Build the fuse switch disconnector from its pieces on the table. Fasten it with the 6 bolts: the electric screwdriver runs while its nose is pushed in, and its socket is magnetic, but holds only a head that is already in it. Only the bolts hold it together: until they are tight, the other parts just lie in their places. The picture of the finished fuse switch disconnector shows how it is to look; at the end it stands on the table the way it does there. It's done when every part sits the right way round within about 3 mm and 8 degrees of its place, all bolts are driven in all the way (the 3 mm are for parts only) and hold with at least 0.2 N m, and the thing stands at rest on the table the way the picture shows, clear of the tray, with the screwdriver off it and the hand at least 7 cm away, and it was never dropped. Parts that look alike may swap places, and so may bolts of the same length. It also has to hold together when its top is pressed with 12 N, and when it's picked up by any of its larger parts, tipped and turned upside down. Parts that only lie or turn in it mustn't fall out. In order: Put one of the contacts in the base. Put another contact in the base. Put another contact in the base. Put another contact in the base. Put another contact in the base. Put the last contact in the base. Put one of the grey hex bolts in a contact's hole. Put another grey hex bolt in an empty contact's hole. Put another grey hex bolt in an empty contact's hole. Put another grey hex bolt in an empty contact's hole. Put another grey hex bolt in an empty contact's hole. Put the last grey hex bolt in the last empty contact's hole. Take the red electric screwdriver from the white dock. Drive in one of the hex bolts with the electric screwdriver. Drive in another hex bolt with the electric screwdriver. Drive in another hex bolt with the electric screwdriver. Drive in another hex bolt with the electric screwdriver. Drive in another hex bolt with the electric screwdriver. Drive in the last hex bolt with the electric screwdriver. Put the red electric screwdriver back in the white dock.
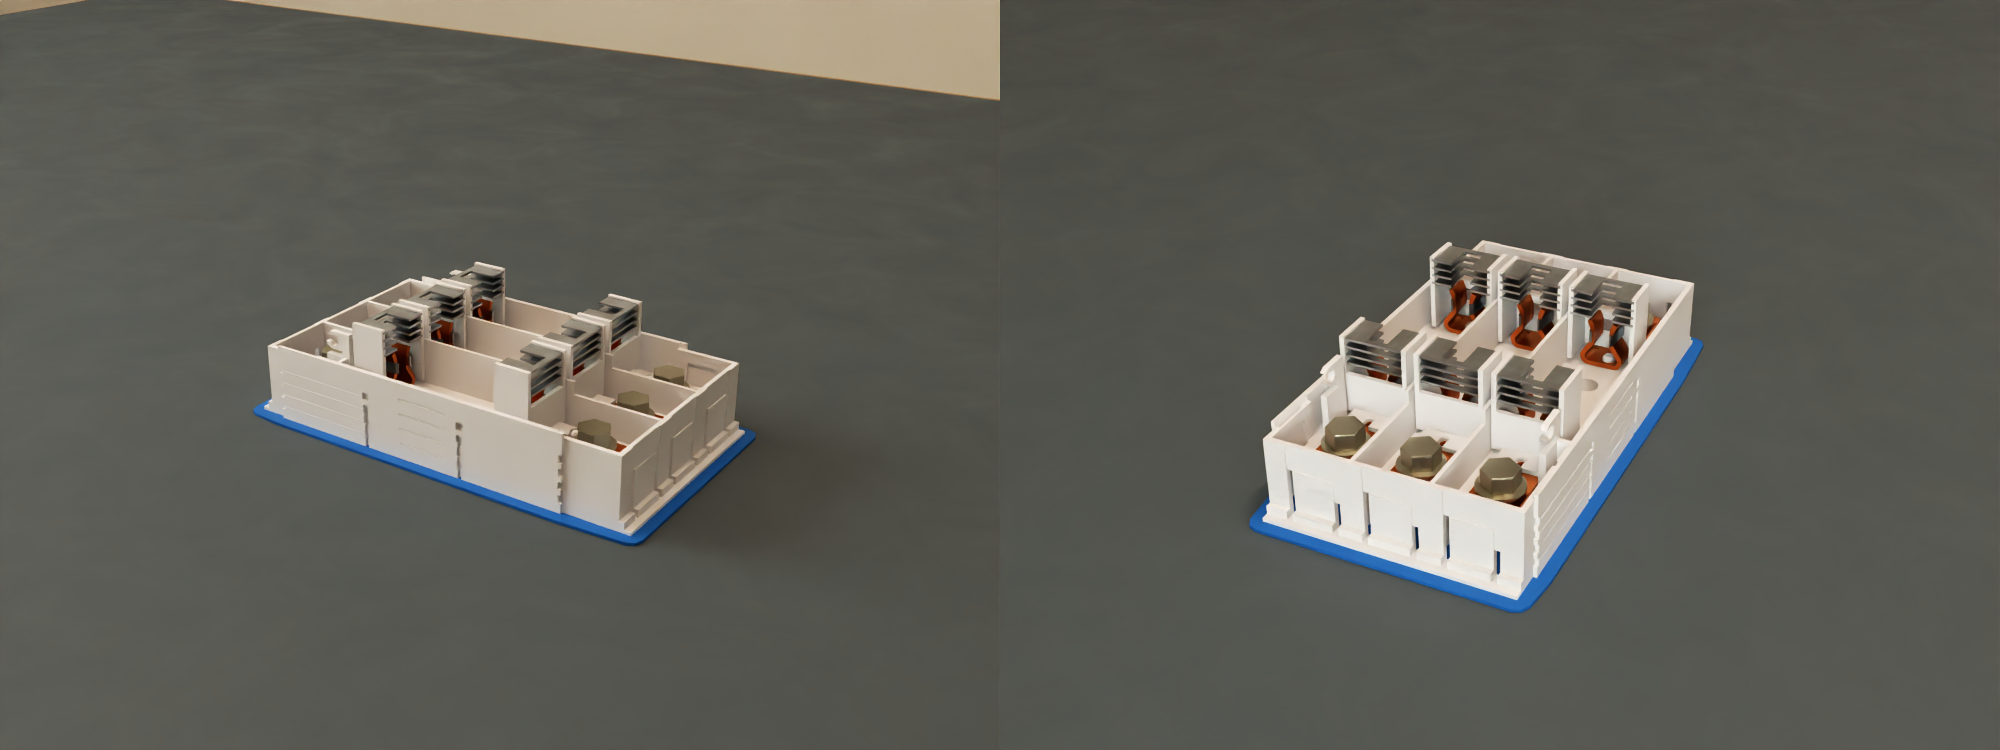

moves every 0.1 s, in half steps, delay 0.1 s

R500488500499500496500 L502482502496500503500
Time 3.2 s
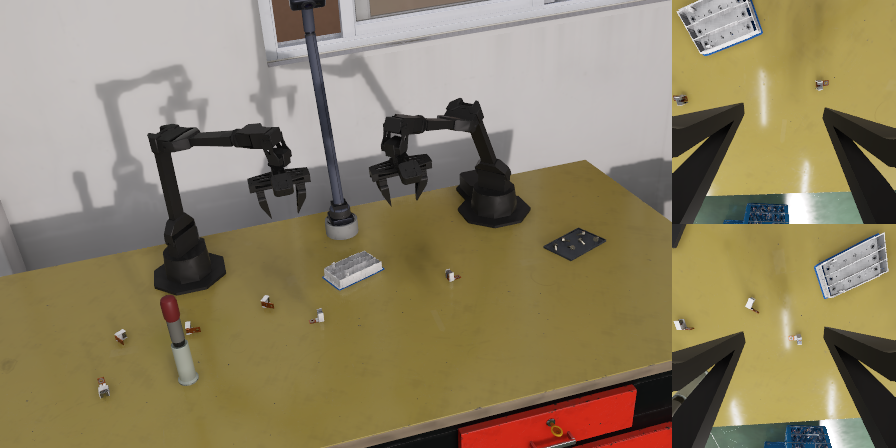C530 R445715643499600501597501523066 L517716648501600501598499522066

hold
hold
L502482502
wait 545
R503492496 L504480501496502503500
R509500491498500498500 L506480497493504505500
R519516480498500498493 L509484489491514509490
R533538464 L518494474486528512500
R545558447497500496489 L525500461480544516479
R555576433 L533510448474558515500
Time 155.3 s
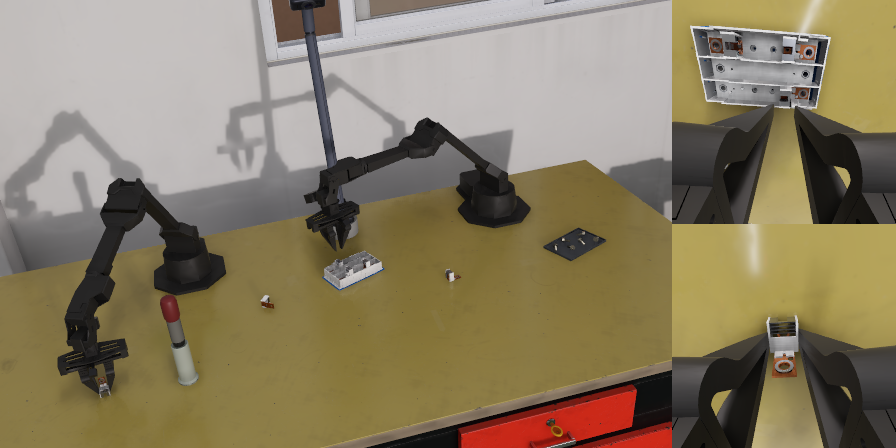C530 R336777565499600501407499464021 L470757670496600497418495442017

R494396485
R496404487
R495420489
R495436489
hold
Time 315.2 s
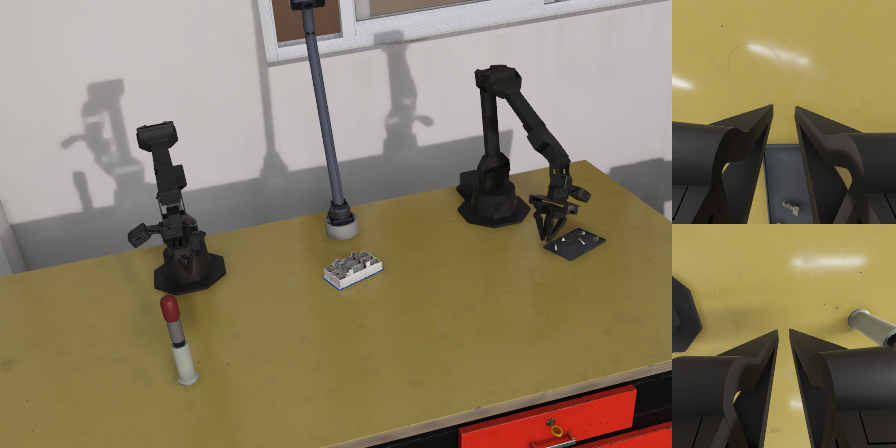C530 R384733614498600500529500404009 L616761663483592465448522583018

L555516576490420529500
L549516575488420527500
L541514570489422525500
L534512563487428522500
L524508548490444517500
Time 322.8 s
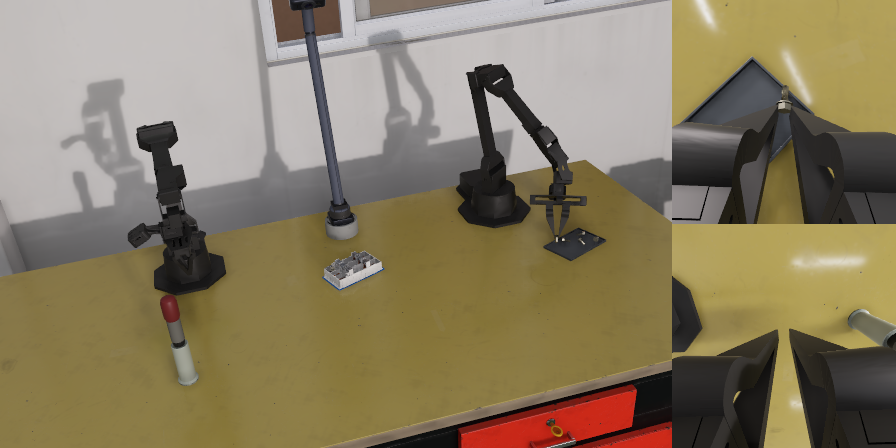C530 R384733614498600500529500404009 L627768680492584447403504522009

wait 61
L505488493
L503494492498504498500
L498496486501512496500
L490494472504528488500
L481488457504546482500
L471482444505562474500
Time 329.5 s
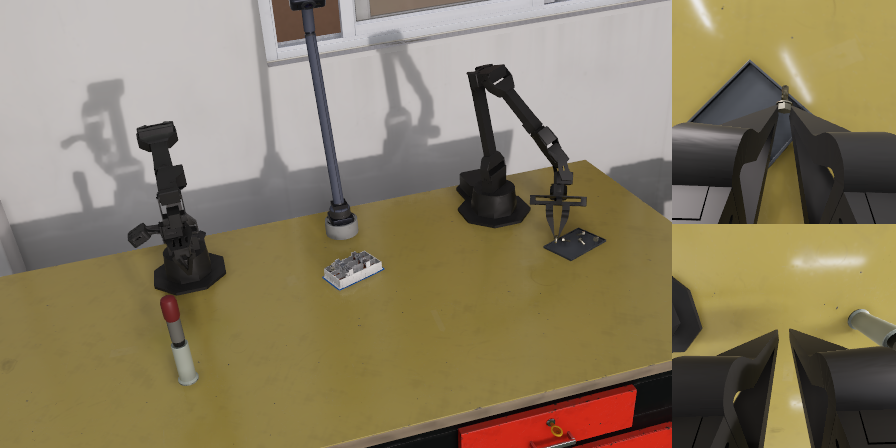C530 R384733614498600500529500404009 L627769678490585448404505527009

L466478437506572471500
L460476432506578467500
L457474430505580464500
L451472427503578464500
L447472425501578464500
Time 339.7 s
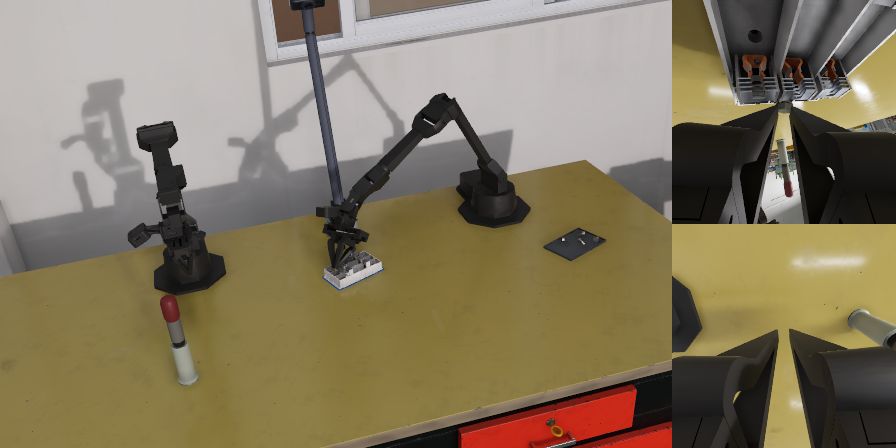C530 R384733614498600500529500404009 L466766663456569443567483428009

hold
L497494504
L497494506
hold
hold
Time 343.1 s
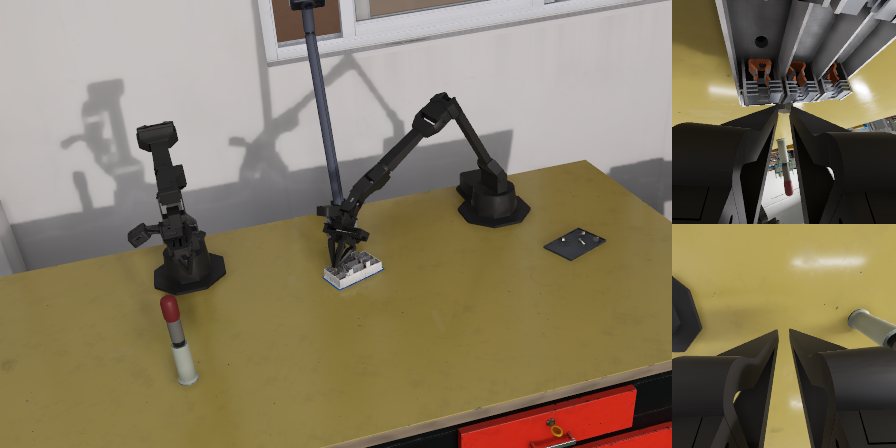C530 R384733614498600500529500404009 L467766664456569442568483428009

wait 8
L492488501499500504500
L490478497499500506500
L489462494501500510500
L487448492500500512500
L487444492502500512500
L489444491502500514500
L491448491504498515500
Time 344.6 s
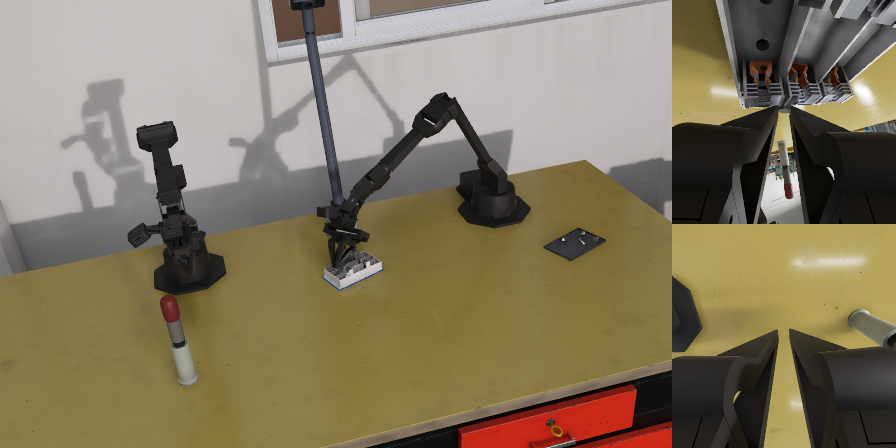C530 R384733614498600500529500404009 L467766664456570444568485428009

L495456491504498515500
L497458494502500512500
L495458493500500512500
hold
L497460496499500510500
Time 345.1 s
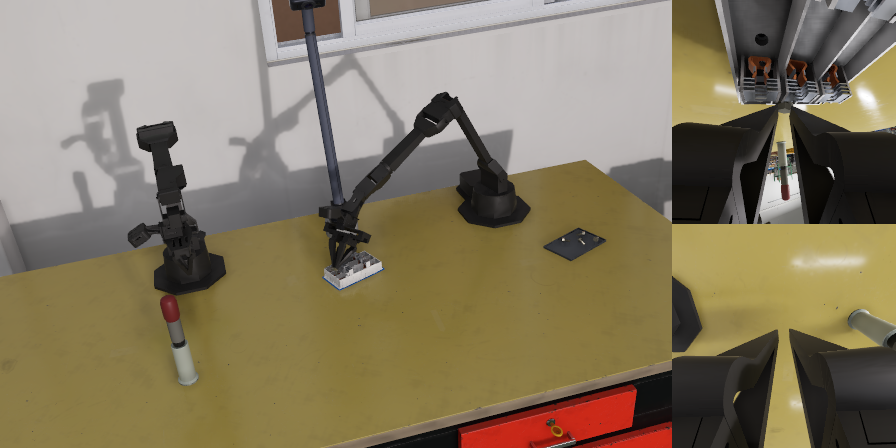C530 R384733614498600500529500404009 L467766663454571447569491428009

hold
hold
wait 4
L495454495497500510500
L493450495
L490444497495500509500
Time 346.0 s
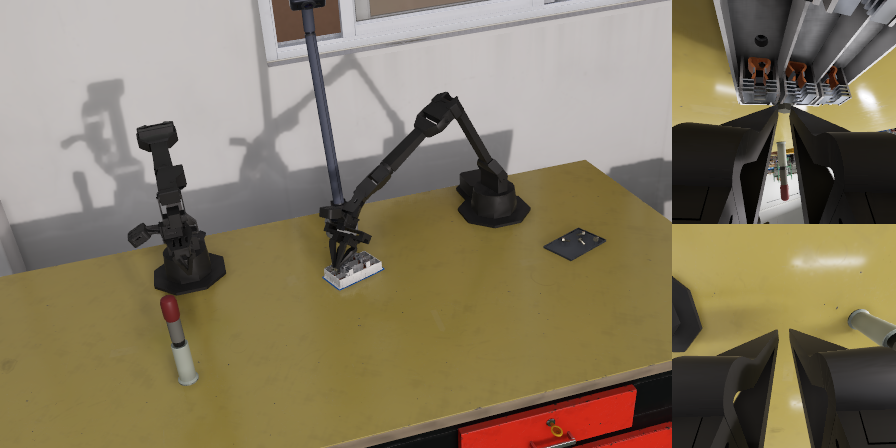C530 R384733614498600500529500404009 L467766663453571447569492428009

L488438496
L488430496491500507500
L486422498489500505500
L484412498487500504500
L484408500488500502500
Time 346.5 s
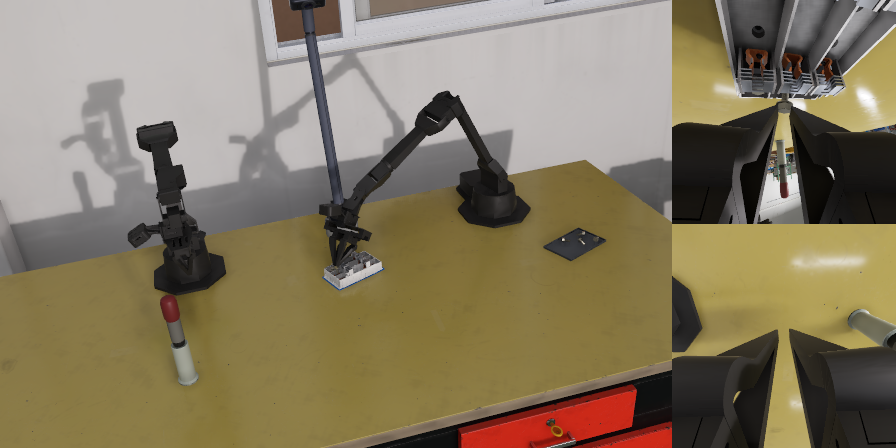C530 R384733614498600500529500404009 L467763663454570446569490428009

L486412500488500502500
hold
L492460501494500503500
L494490501496500501500
L494498499496500499500
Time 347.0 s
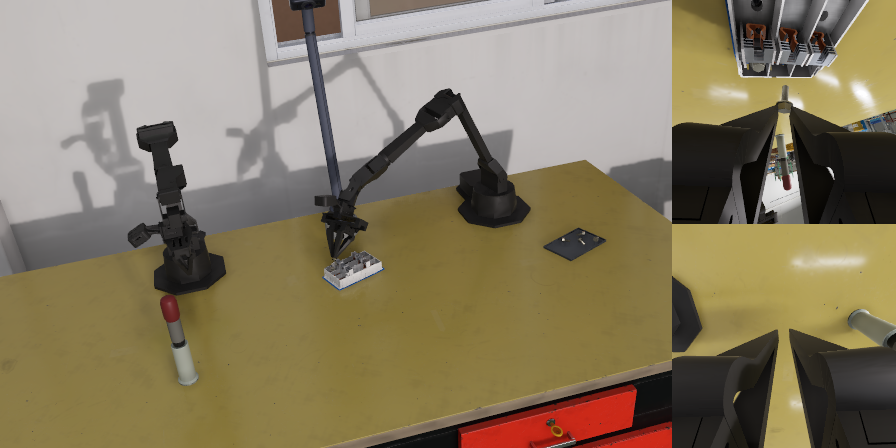C530 R384733614498600500529500404009 L467757664457570443568484429009

L494502501
hold
hold
hold
hold
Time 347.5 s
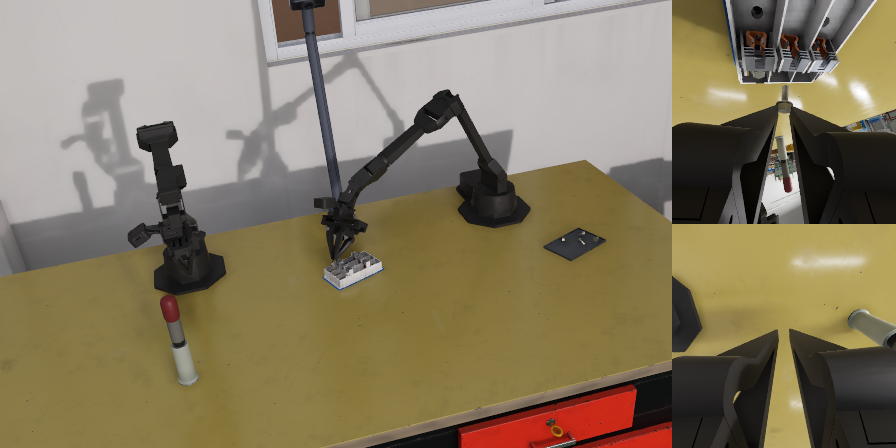C530 R384733614498600500529500404009 L467759664458570442568482429009

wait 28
L494488499499500504500
L496492499
L496500497
L499506496
L499514494
L501516494
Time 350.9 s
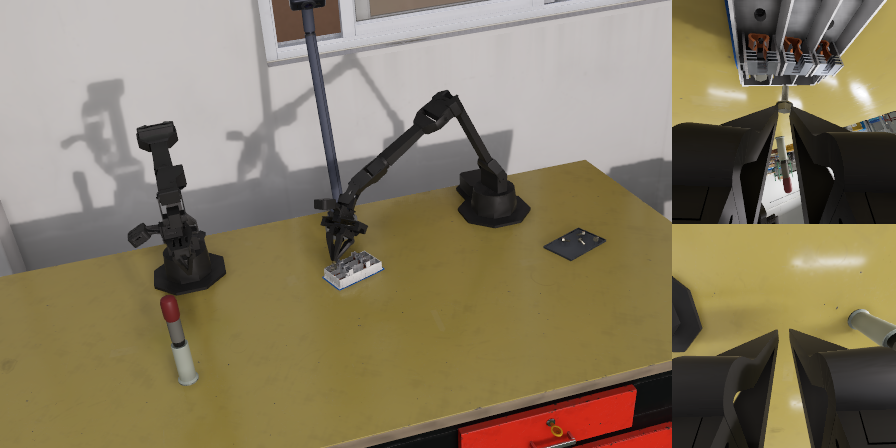C530 R384733614498600500529500404009 L466761664458570442568483429009

L501516494
L501512496
L498508498
L498504498
L496500501
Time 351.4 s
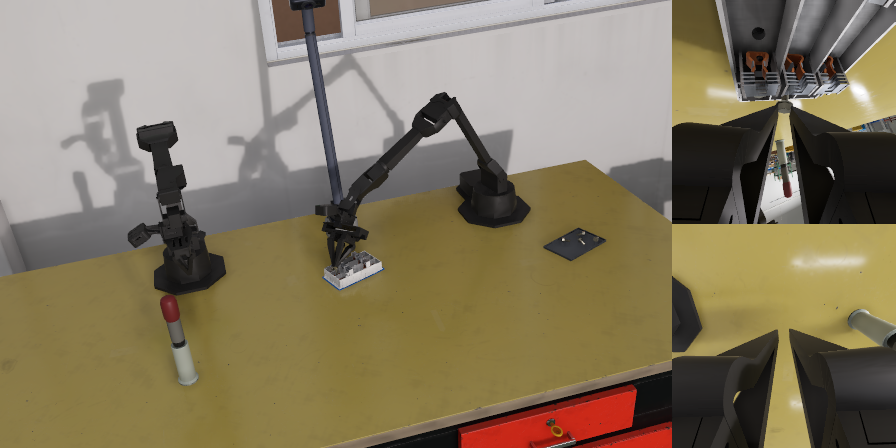C530 R384733614498600500529500404009 L467765664458570442568483429009

L496498503500502502500
L495496505
hold
hold
L494494503
hold
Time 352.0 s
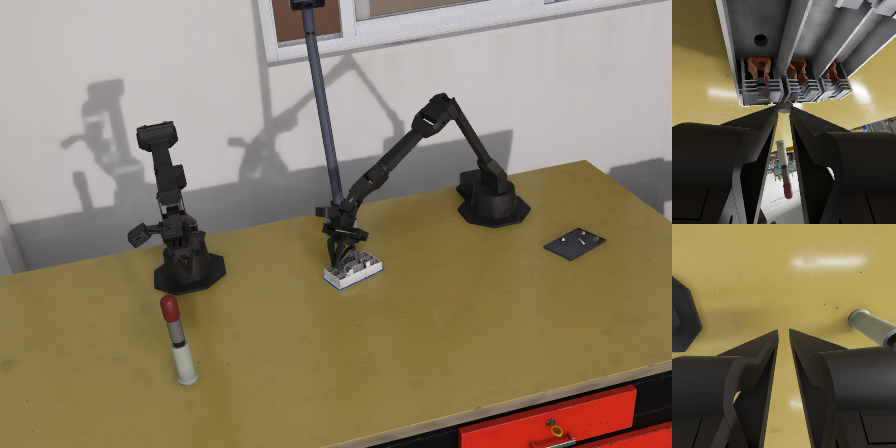C530 R384733614498600500529500404009 L466766664457570443568483429009

hold
hold
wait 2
L494486501
L494472499499500506500
L495456495499500510500
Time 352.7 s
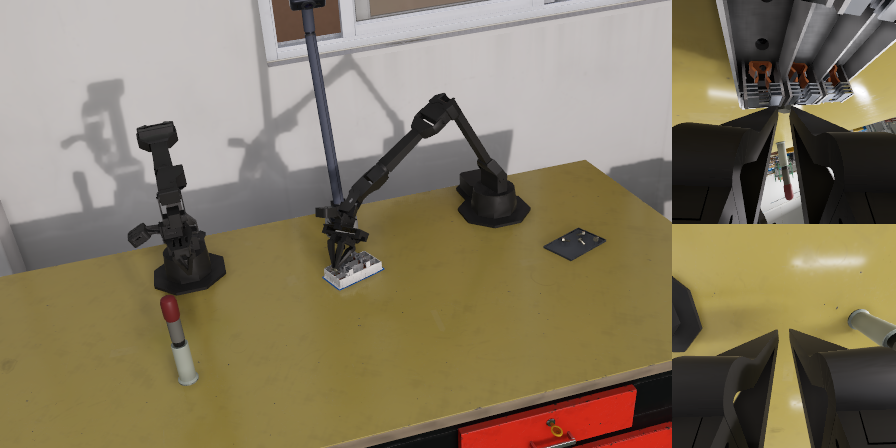C530 R384733614498600500529500404009 L467767664458570443568483429009

L495452493500500514500
L495450491502500516500
L497452492506500519500
L497454492508500519500
L497456492508500519500
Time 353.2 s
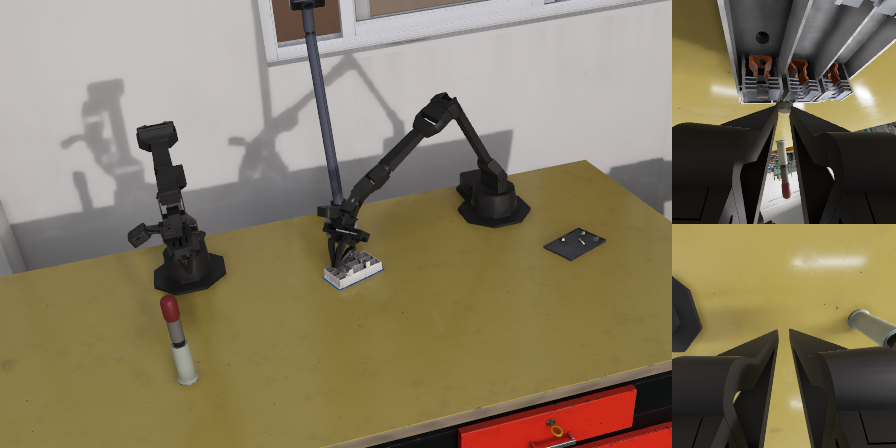C530 R384733614498600500529500404009 L467766663454570445569489428009

L497456492508500519500
L499458492508500519500
L499458492508502519500
L499458492508500519500
L497456492506500517500
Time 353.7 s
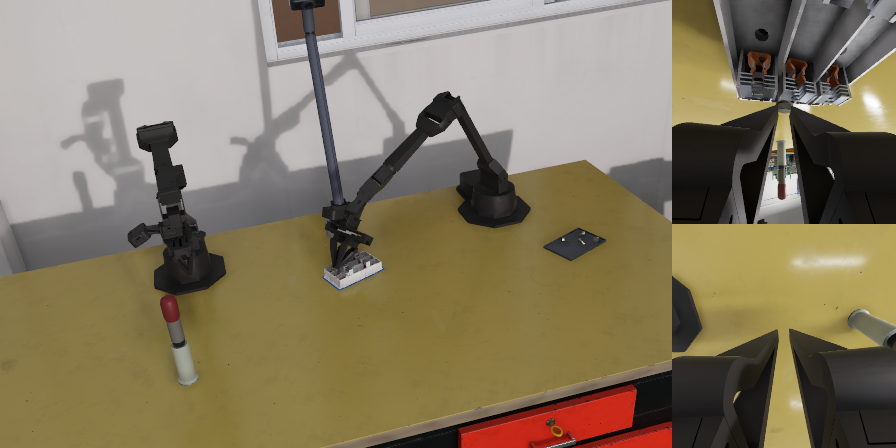C530 R384733614498600500529500404009 L467765663449570451569499427009

L497456492504498515500
L495456495502500512500
hold
hold
hold
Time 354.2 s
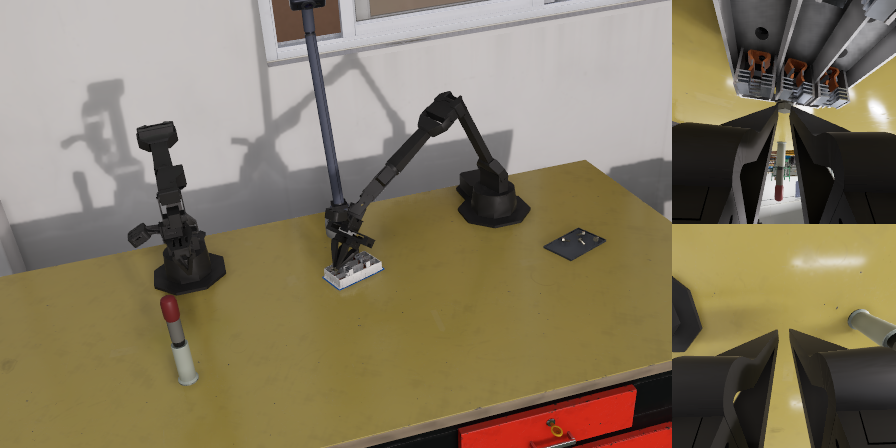C530 R384733614498600500529500404009 L467765662446570454569505428009

hold
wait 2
L495454493495500509500
L493450493
L491442495493500509500
L489436494491500507500
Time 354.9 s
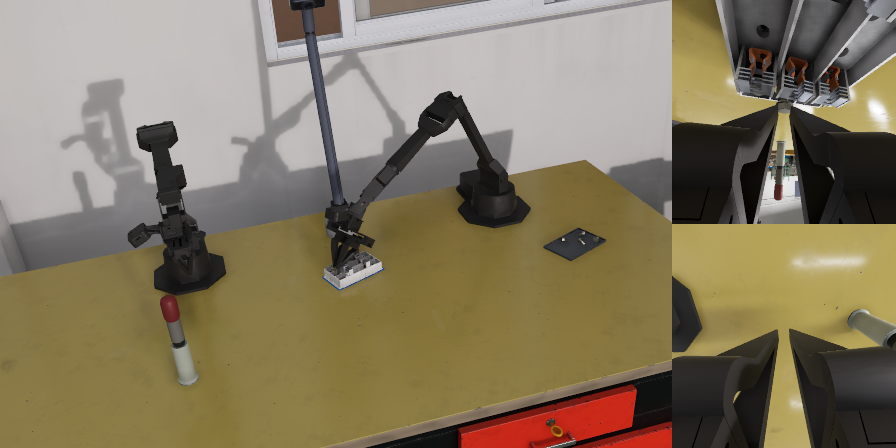C530 R384733614498600500529500404009 L467765662446570453569505428009

L486428498488500502500
L484420502482500498500
L483412504479500493500
L485412504477500491500
L488430502477500491500
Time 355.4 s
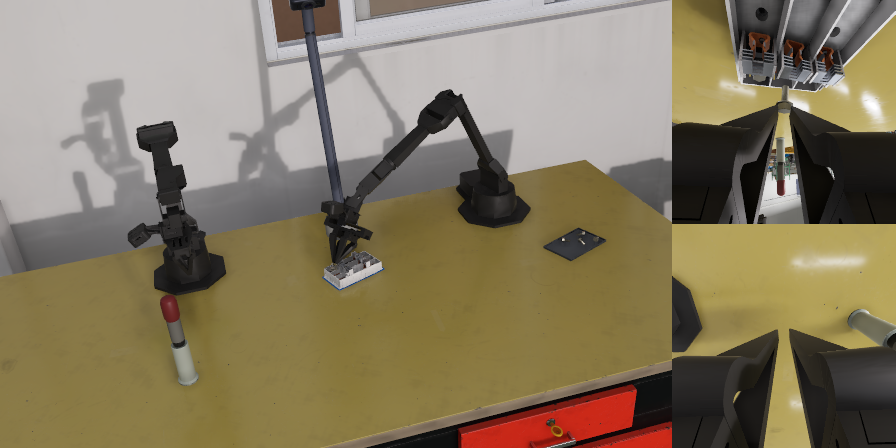C530 R384733614498600500529500404009 L467760663451571449569496428009

L490456501481500489500
L492474501487500494500
L494490501492502497500
L494498501
L494498499
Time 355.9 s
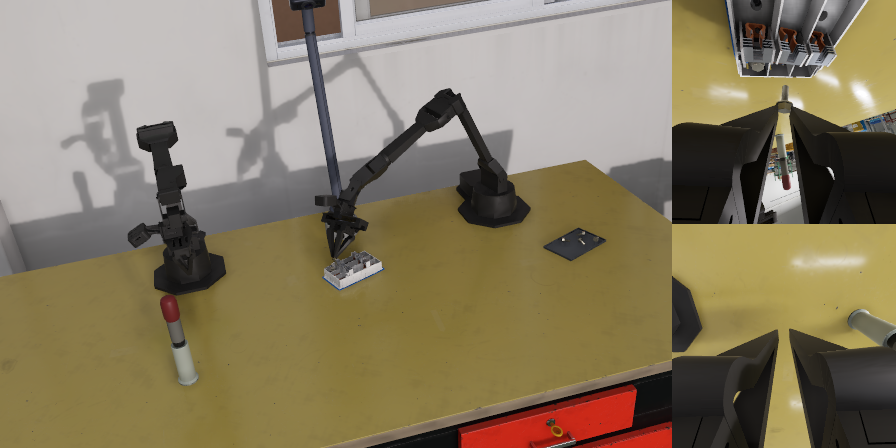C530 R384733614498600500529500404009 L467758664457570443568484429009

hold
hold
L494492501498500502500
hold
hold
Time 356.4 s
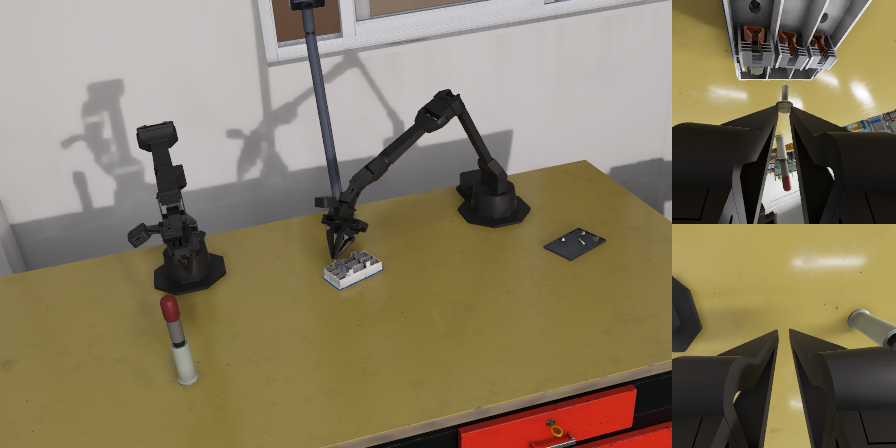C530 R384733614498600500529500404009 L467759663457570443568484429009

hold
L496486499
hold
hold
hold
hold
L496486499
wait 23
L496486497
L496490497
L496496499
L494502499
L494510501500502502500
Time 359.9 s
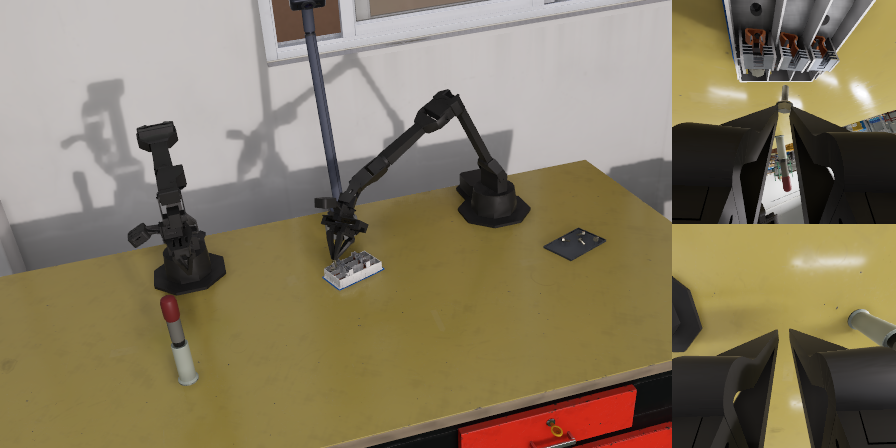C530 R384733614498600500529500404009 L467759663457570442569483429009

L496514503
L496516503
L498514502
L496510501
L496506501
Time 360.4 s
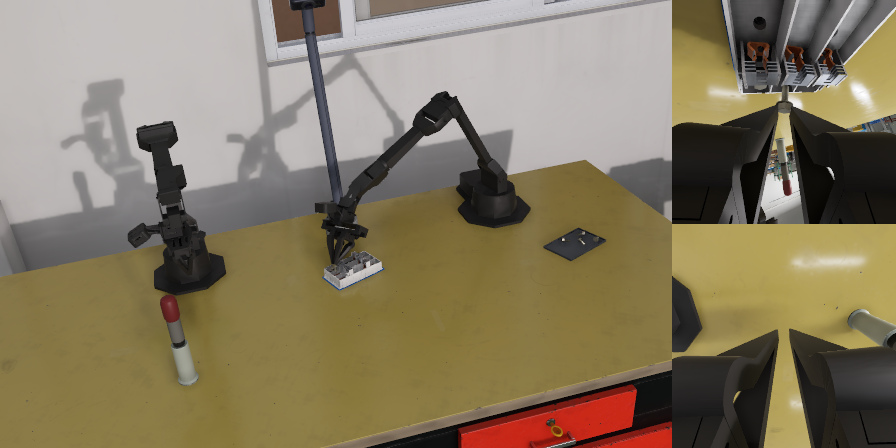C530 R384733614498600500529500404009 L466763664457570443568484429009

L496502501
L498500502
L498498502
L496496503500502502500
L496496503
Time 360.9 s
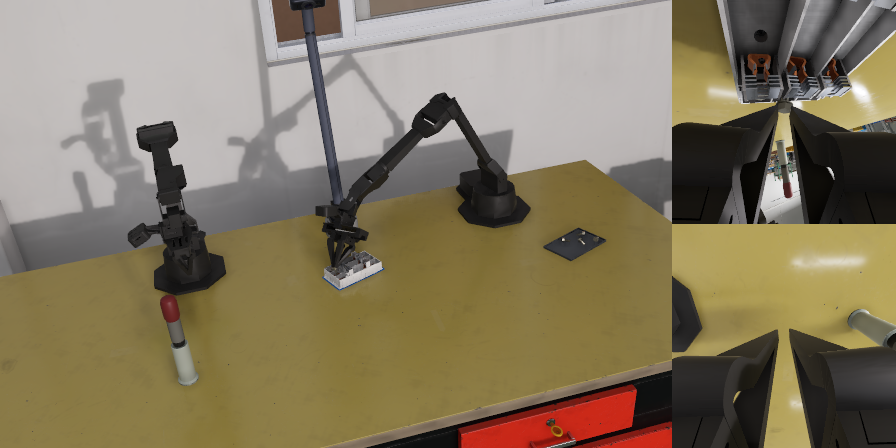C530 R384733614498600500529500404009 L466765664457570443568484429009

hold
L496494503
L496494503
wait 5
L496486501
L494470497497500506500
L495456495499500510500
L495452493500500512500
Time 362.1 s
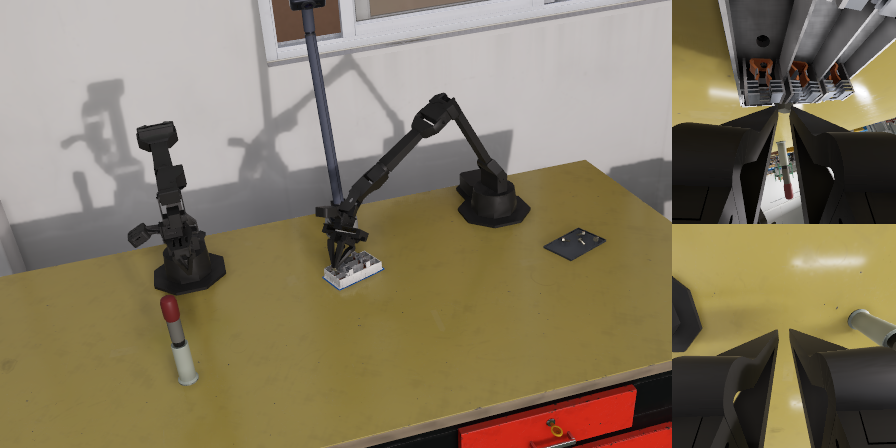C530 R384733614498600500529500404009 L466766664457570443568484429009

L495452493502500514500
L497454492502500514500
L497458492502500514500
L497460494502500512500
L497460496502500512500
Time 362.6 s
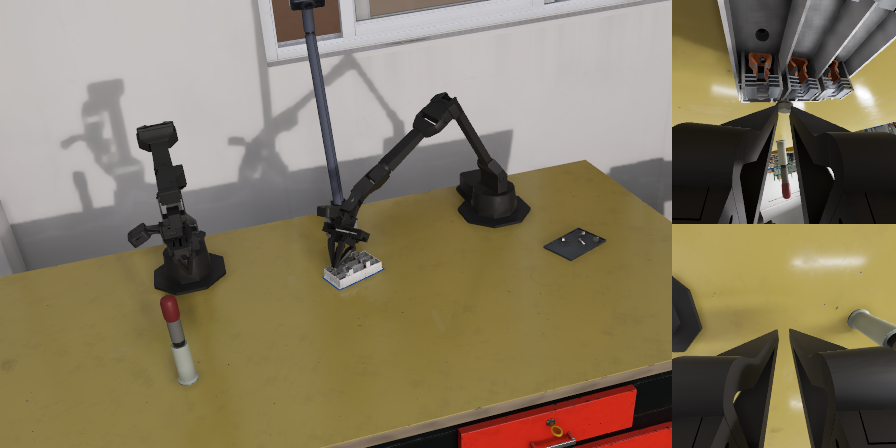C530 R384733614498600500529500404009 L466765663455570445569488428009

L497460496
hold
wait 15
L495458495
L495456493497500510500
L495452493
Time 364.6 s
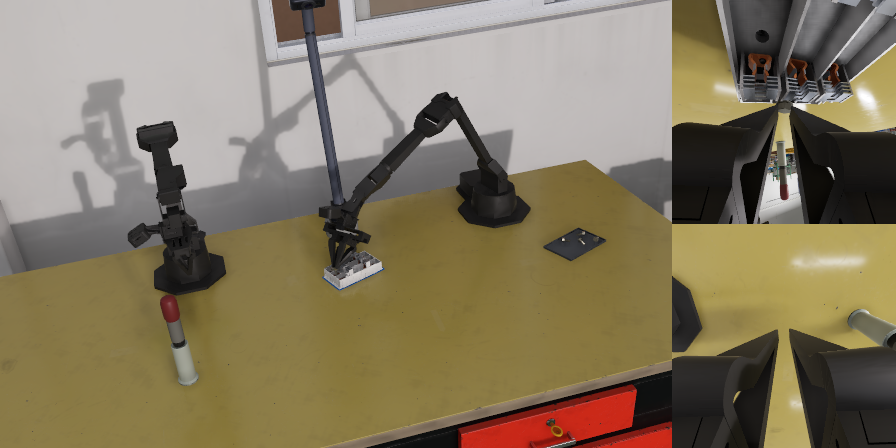C530 R384733614498600500529500404009 L467766663453571447569491428009

L495450495
L494452499
L494458501
L496478503497502504500
L497494506498502502500
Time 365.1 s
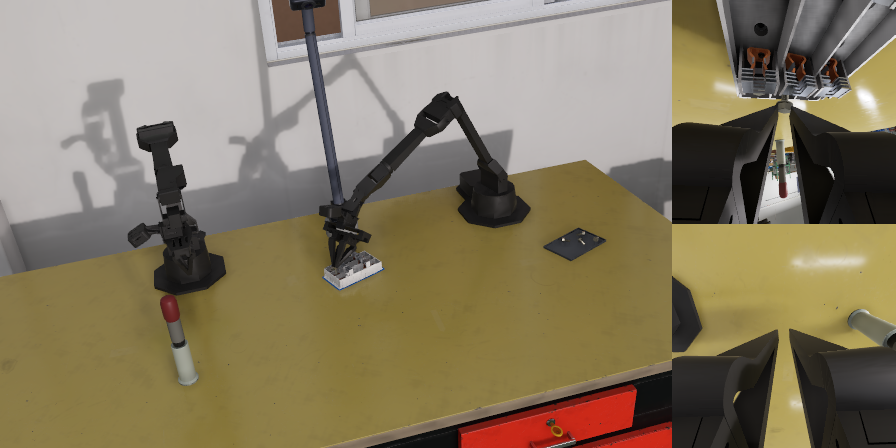C530 R384733614498600500529500404009 L467765663453570447570492429009

L495498505
L495498505500502502500
hold
L495496505
hold
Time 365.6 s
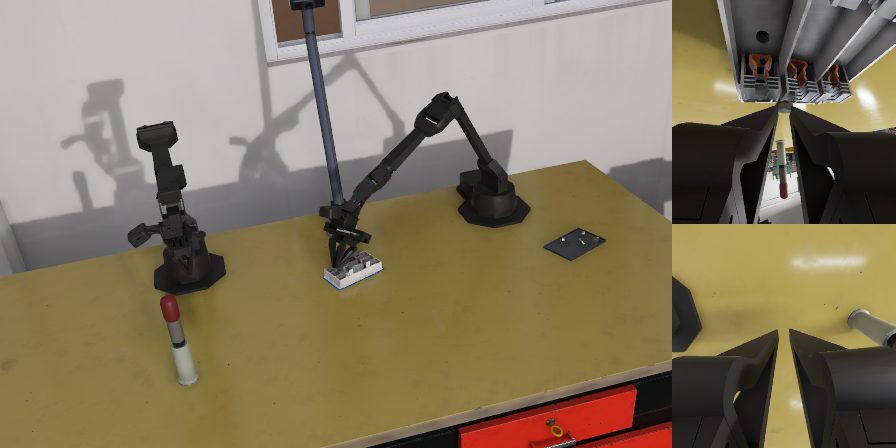C530 R384733614498600500529500404009 L467766663453570447569492428009

hold
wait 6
L492486499
L490480497497500504500
L490478497496500501500
L488478496494498501500
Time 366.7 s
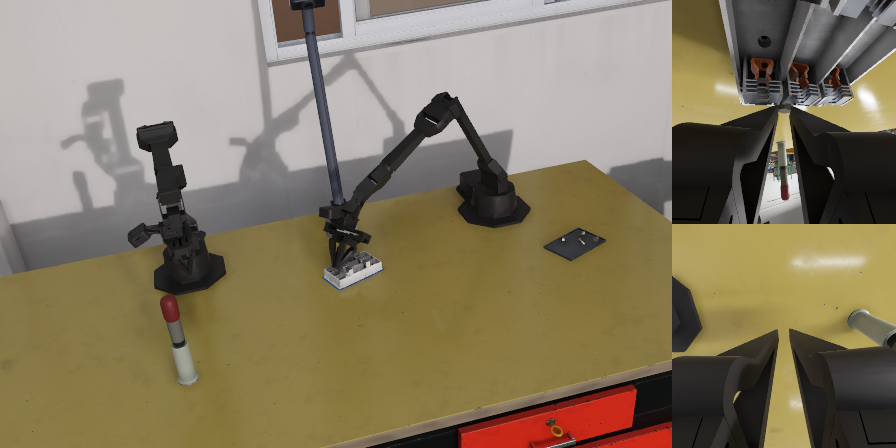C530 R384733614498600500529500404009 L467766664453571447569492428009

L488480496494500499500
L488480498494500499500
L492470497496502503500
L495458495497500510500
L495456493498500512500
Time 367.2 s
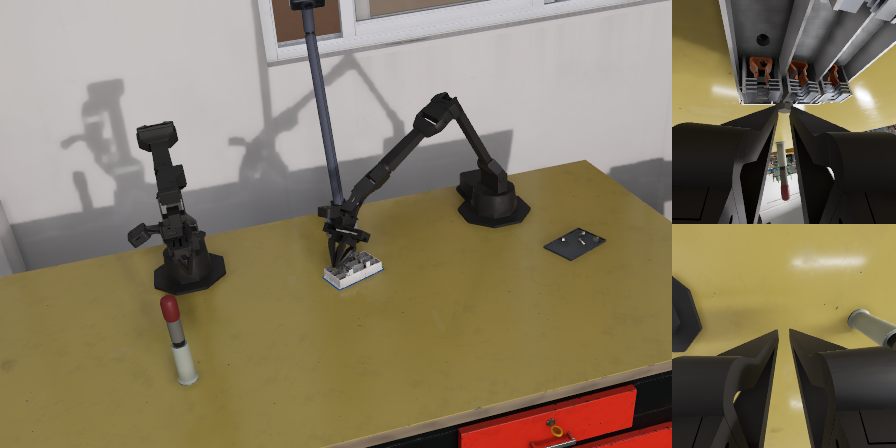C530 R384733614498600500529500404009 L467766664455571445569489429009

L497458494500500512500
hold
L497458494499500510500
hold
hold
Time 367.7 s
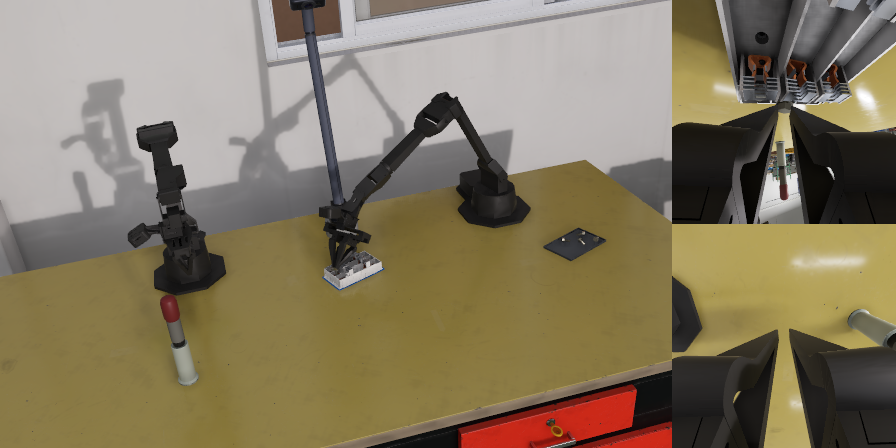C530 R384733614498600500529500404009 L467766663454571447569491428009

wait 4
L495456495
L493452495497500510500
L491442495495500509500
L489434494493500509500
L487424494491500507500
L486416496489500505500
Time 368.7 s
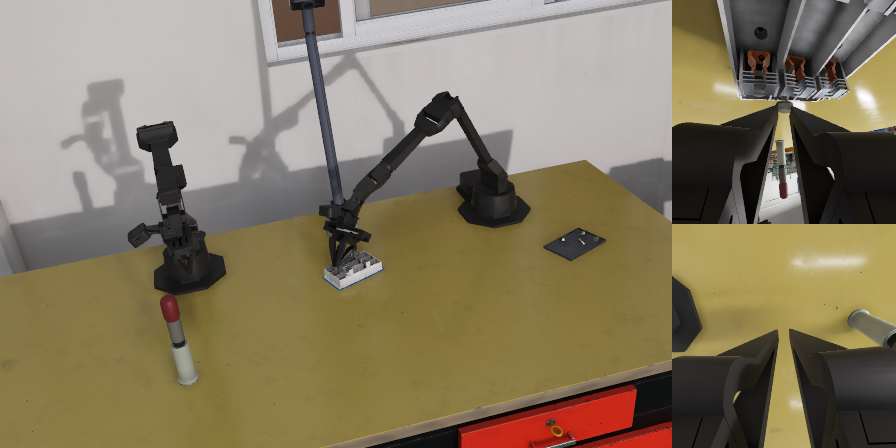C530 R384733614498600500529500404009 L467764663454570446569491429009

L484410500487500504500
L486408502488500502500
L488416500487500504500
L488426498489500505500
L490458499494500503500
